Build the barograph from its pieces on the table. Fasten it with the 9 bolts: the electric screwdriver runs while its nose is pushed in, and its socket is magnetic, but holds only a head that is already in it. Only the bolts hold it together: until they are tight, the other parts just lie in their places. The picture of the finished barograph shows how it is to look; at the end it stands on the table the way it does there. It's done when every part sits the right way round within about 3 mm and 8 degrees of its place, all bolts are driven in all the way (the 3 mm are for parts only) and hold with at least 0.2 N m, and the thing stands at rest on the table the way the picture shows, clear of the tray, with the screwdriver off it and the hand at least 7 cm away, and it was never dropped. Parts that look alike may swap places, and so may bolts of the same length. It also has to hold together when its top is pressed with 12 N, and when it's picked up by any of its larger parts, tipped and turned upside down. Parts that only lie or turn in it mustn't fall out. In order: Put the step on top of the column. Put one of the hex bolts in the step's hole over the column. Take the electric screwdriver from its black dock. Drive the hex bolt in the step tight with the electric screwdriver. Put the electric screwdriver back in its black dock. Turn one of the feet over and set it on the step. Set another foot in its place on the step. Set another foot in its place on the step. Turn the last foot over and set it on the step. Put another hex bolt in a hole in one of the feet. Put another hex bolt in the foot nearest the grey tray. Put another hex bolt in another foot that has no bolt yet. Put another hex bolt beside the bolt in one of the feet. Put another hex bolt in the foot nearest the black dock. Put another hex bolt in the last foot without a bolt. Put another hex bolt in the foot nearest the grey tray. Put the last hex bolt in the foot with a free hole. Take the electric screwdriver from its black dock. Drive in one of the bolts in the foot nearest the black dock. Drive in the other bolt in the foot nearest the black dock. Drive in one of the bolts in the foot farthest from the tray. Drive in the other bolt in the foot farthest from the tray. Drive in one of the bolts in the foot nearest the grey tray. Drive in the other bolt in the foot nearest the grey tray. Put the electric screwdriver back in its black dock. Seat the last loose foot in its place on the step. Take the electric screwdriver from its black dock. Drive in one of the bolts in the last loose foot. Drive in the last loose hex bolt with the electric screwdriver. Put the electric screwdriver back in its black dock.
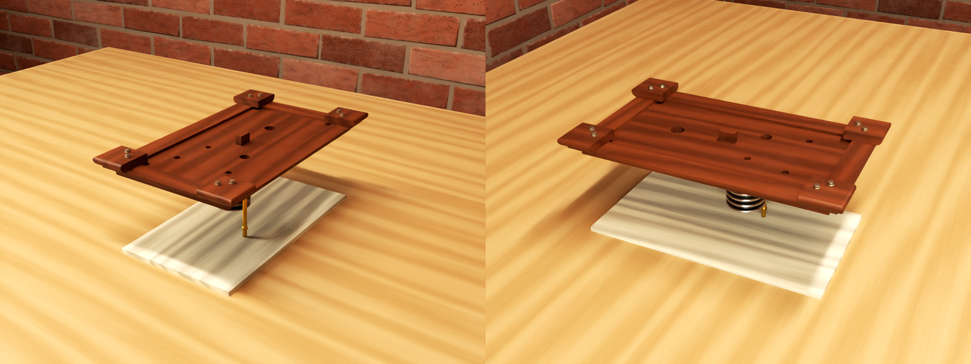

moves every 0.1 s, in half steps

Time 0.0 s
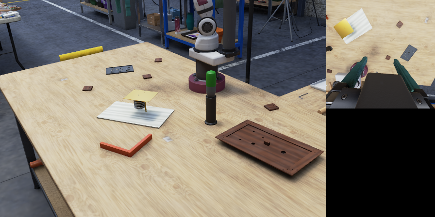C527 R450584633500600499447501585080

hold
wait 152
R500508491500504500500
R502524472500512500500
R504542451500520500500
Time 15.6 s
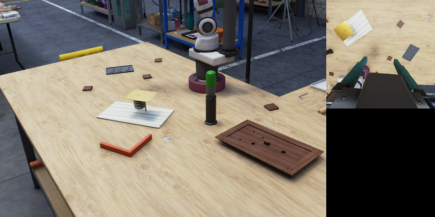C527 R450586630500600500450501587080

R506558436500528500500
R509564428498532501500
R509564421498534501500
R512564418498536501500
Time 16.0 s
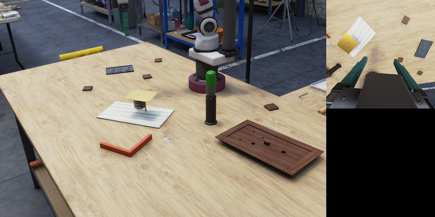C527 R452600615500600500472500596080

R515564419498536501500
R516564420497534499500
R515564423497534499500
R515564423496534502500
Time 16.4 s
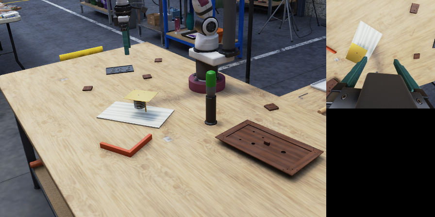C527 R455616596501600501501499600080

R515566419496534502500
R516564416497536499500
R514560417497536499500
R509558421496532502500
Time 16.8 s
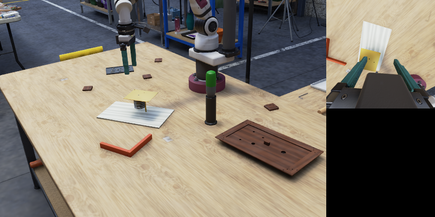C527 R458630578501600501527499596080

R505558426496530502500
R503554445496522502500
R502546472497512499500
R500530491
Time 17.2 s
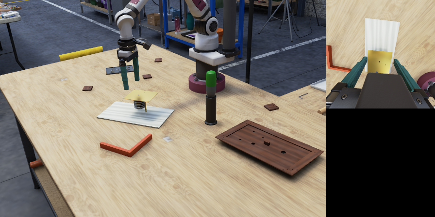C527 R459641569501600501540499592080

R501512497
R500502500498500501500
R500500500
hold
hold
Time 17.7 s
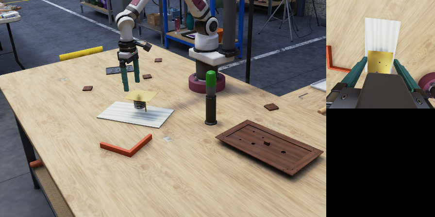C527 R459641569501600500540500592080

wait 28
R500498500
R500488500
R504478500500498500497
R516476492500490500500
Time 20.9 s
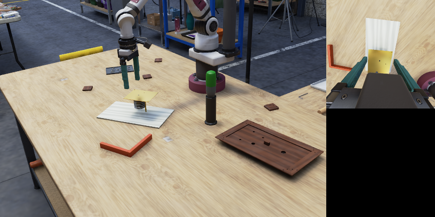C527 R460638568500600500539500592077

R530484480500480500489
R553500467500464500500
R573514454500452500492
R587516447500444500500
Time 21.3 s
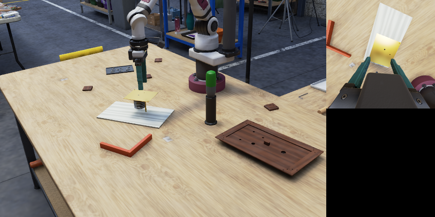C527 R470638562500600500515500599061

R594512441499442498492
R593512440499442498500
R588514440499442498492
R586516443498442496500
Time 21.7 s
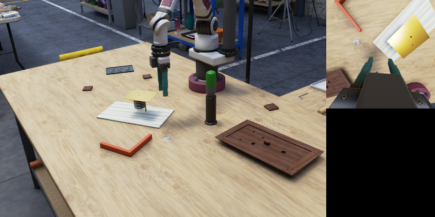C527 R492642547499600501467499594045

R584514444498442496493
R586512445499442498500
R590510443499440498496
R590512443498440496500
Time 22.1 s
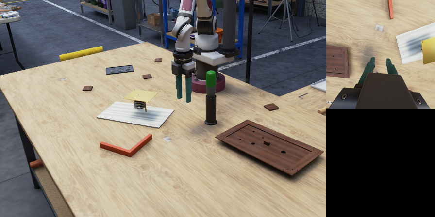C527 R511644535499600501429499571034

R588514444498442496500
R590514443499442498500
R592514442499442498500
R590514443498442496500
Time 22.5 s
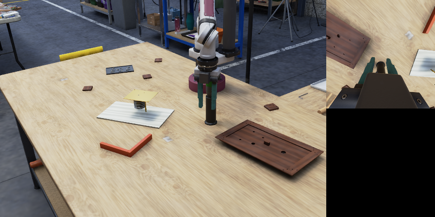C527 R530647523499600501406499534034

R590514443498440496503
R591516440499440498500
R591520440499442498495
R591516440498442496500
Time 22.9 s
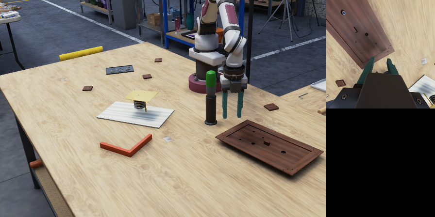C527 R550651510499600502400500490032

R590512443496442497500
R587516442496442497500
R581520443498442496500
R570520449499448498500
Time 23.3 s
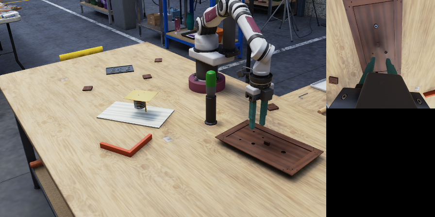C527 R567654498500600502414501449032

R560522459497458499500
R537530475496476497500
R513534487496490497500
R504524494
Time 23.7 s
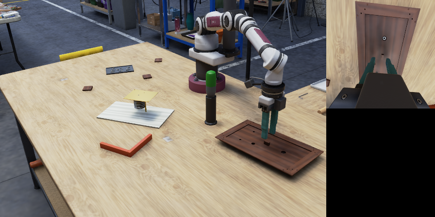C527 R574660494500600501423501436032

hold
hold
hold
hold
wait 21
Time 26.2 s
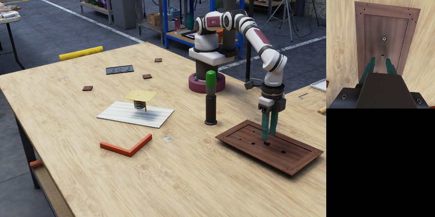C527 R574660494500600500423500436032

R497502499
R494508496
R493514495
R496516497
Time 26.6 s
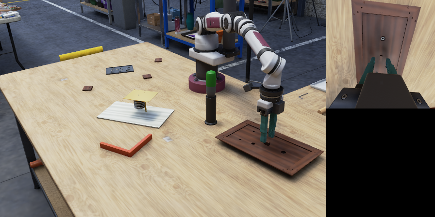C527 R573663493500600500423501436032

R497516499
R498514501
R498512501500502500500
R500512500
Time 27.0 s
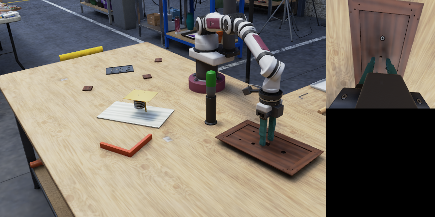C527 R572666493500600500422501437032

R501510497500500500500
hold
R500502500
R500500500500500500468
hold
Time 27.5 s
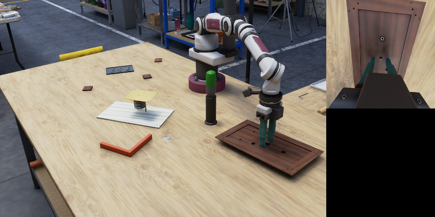C527 R573667493500600501423501437032

hold
hold
hold
hold
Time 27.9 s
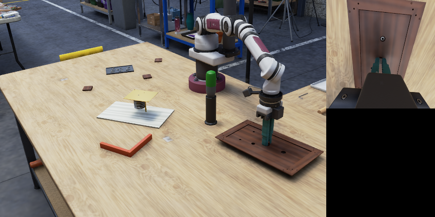C527 R573667493500600501423501437007

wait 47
R500498500
R500488500
R500478500
R499472498
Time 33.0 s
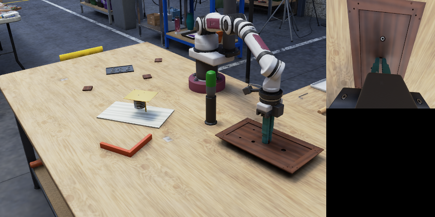C527 R573664493500600501423501437007

R498466501
R494456505500504500500
R487444509500510500500
R476426514500518500500
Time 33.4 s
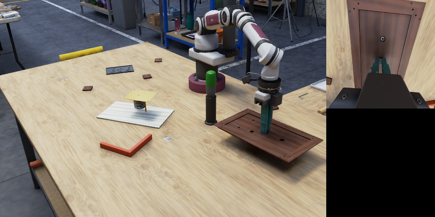C527 R570654494501600500419501441007

R465410520500522500500
R460404527500524500500
R459404530503526501500
R456402529503528501500
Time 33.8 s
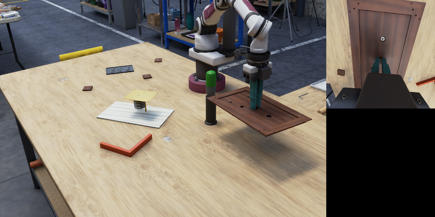C527 R562633500501600500410501457007

R458402528500528500500
R460404527500528500500
R464408527503526501500
R463408525501526502500
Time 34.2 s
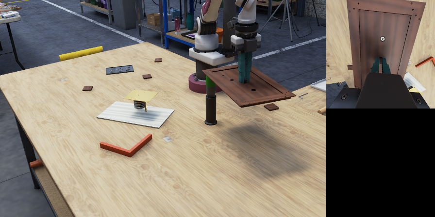C527 R554613506501600501403501477007

R459410525500528500500
R448420531500534500500
R439430538500540500500
R427442546500548500500
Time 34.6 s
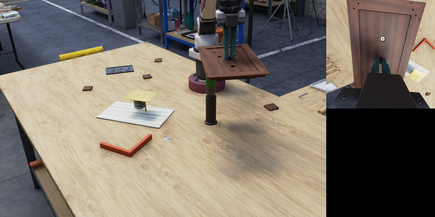C527 R542597514501600500400501505007

R419456552501554502500
R411474554501556502500
R407490556503558501500
R409504560503558501500
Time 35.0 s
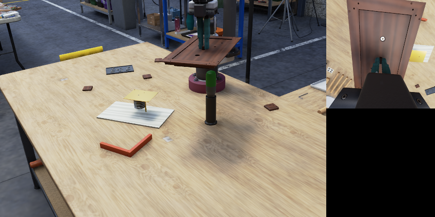C527 R523593525501600499411501546007

R411514559501558502500
R413522553501558502500
R414528551503556501500
R414532552503554501500
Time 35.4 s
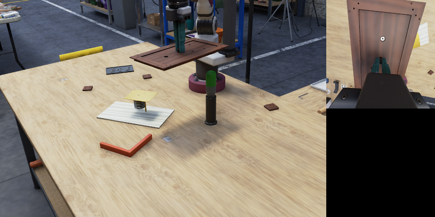C527 R504599537501600499439501579007

R418536555501554502500
R420540554501554502500
R421544551502552499500
R422548553503552501500
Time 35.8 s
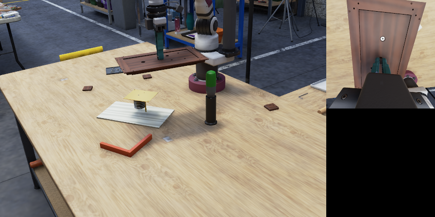C527 R487608549501600499476501597007

R422550555501550502500
R426552553501550502500
R430554551503550501500
R430554551503548501500
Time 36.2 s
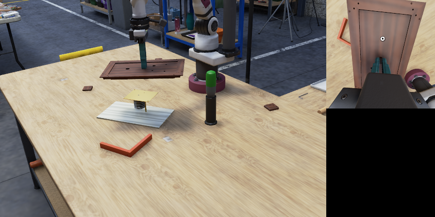C527 R473619559501600499509501600007

R431554550501546502500
R442552541501540502500
R459550530500530500500
R478548518500516500500
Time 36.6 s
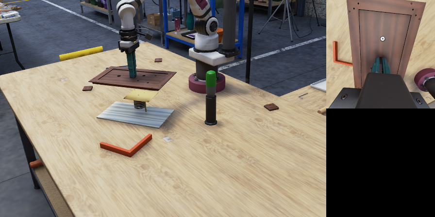C527 R461631567501600499538501592007

R492548506
R497542499
R499534498
R500516500
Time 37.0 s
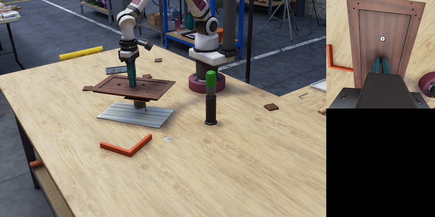C527 R460641568500600499540500592007

R500504500
hold
hold
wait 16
R500500500
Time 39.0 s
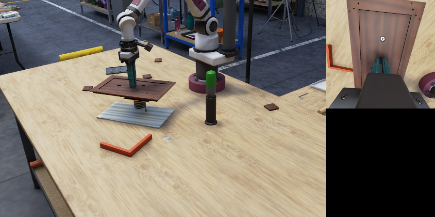C527 R460641568500600499540501592007

R499504498502502499500
R499504498
R500502500
R500502500
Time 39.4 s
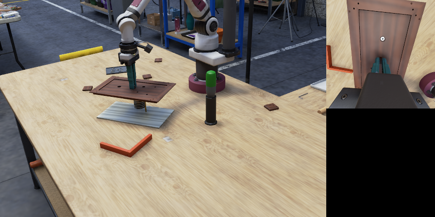C527 R460643568501600500541500591007

R500504500
R500504500
R498502501
R498500501
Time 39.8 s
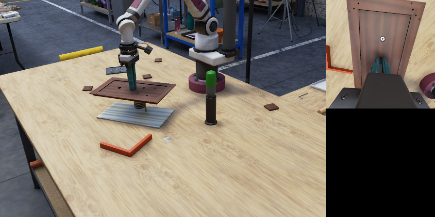C527 R460644568501600500541500591007

hold
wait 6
R500500500501500502515
hold
hold
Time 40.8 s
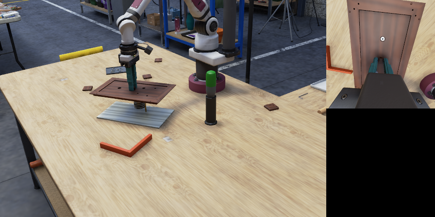C527 R460644568500600500541500591022

hold
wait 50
R500498500
R500490500
R500482500
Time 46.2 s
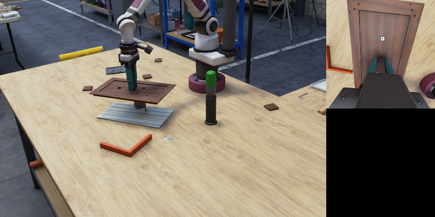C527 R460643568500600500541500591022

R500478500
R497478504500500500505
R487480513500504500500
R473484527499508498503
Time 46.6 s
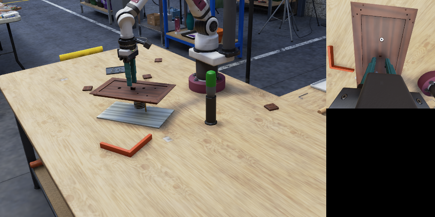C527 R459638569500600500542500591027

R454496546500514500500
R437508561500518500506
R431510571500520500500
R432508577501522502506
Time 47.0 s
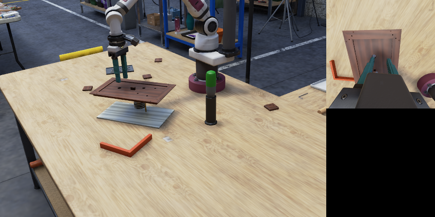C527 R448638579501600499551500586036

R436508582503520501500
R438510585503520501506
R441508588501520502500
R447506590501520502506
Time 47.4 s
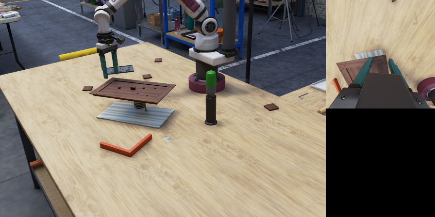C527 R433640600501600499565500576048

R452506592504520503500
R457506596504520503504
R460506599501520502500
R466504600501520502500
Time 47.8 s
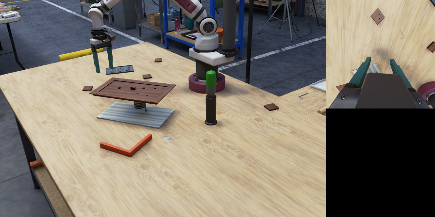C527 R424641620501600499576500565058

R476506598503520501500
R483506598503520501500
R486506601503518501500
R489506602503518501504
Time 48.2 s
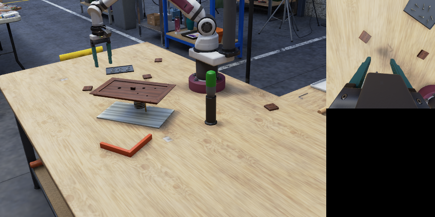C527 R420642639501600499584500555058

R493510600503518501500
R497510600501518502500
R501508603501518502500
R502504606503518501500
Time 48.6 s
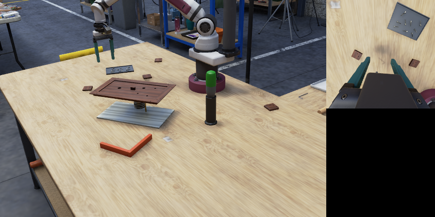C527 R419644664500600498591501542062

R506502605503518501500
R511504602503518501500
R517506604502518499500
R520508602502516499503
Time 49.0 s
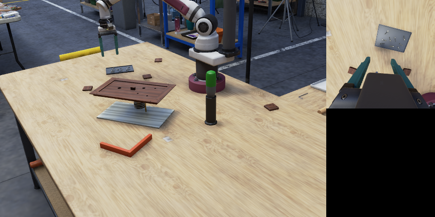C527 R422645686500600498596500529062

R521510595503516501500
R519508582503514501500
R516506563503512501494
R512504546503508501500
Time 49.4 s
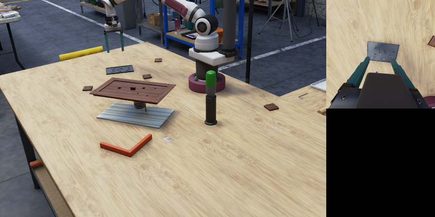C527 R426646704500600499598501519065

R506502524
hold
hold
hold
hold
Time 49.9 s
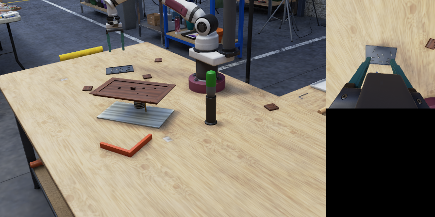C527 R427647707499600500599501517059

hold
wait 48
R501504497500498500476
R503518492504486503500
R503532483509470504460
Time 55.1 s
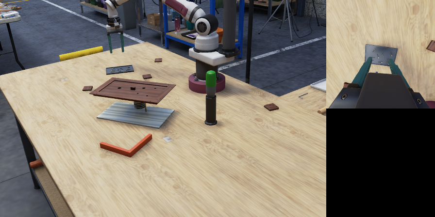C527 R427649705498600502597501525044

R503548474514454506461
R502560465516446510500
R503558467515450508500
R503550476513460504500
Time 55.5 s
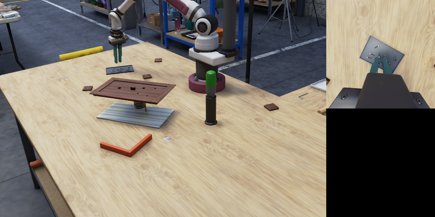C527 R428662699490599511582501558012

R502542486508476503500
R501534493
R499518498
R500506500500500500500
